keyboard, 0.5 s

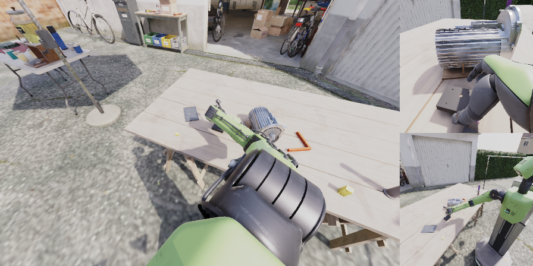R 217 607 589, 26 83 50, 92 -5 -38, 51, tips 15 2 124, 15 92 125, 6 44 74, -10 40 66. Base. Head -48 50. Camera 658, 0 77 64, 100 0 0

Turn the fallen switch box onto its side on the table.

> d4 f17 w10 q1 j1 x1
